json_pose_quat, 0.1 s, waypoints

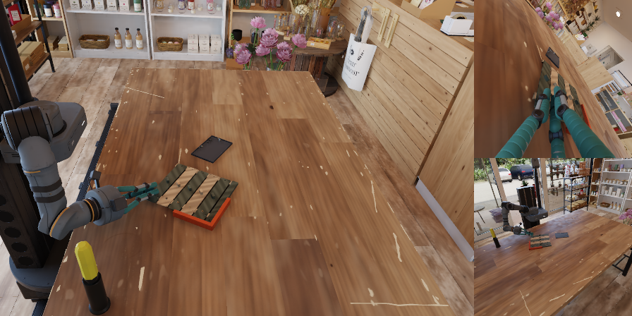R 460 -246 43, 66 70 -26, 15 22 96, 9. Base. Camera 624 -1090 802, 9 80 -60, 100 -6 6
{"arm": {"position": [0.460, -0.246, 0.043], "rotation": [0.234, 0.279, 0.744, 0.560], "gripper": 0.009}, "base": [0.000, 0.000, 0.000]}

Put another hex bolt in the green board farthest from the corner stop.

{"arm": {"position": [0.460, -0.245, 0.038], "rotation": [0.233, 0.281, 0.746, 0.557], "gripper": 0.007}, "base": [0.000, 0.001, 0.000]}
